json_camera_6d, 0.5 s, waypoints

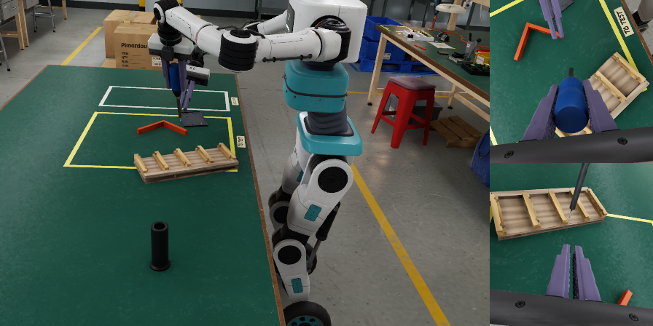R -220 -202 1657, -17 89 -42, -98 -20 -4, 6. L -216 -246 1466, -2 67 74, 97 18 -14, 35. Base. Camera 724, 7 -89 -46
{"right": {"position": [-0.220, -0.202, 1.657], "rotation": [0.118, -0.403, -0.908, -0.979, -0.202, -0.037], "gripper": 0.006}, "left": {"position": [-0.216, -0.246, 1.466], "rotation": [0.230, -0.719, 0.656, 0.973, 0.183, -0.141], "gripper": 0.035}, "base": [0.000, 0.000, 0.000]}

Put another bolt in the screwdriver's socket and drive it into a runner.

{"right": {"position": [-0.228, -0.212, 1.707], "rotation": [0.524, -0.104, -0.845, -0.839, -0.237, -0.490], "gripper": 0.008}, "left": {"position": [-0.182, -0.173, 1.398], "rotation": [-0.131, -0.497, 0.858, 0.989, -0.007, 0.147], "gripper": 0.000}, "base": [0.000, 0.000, 0.000]}
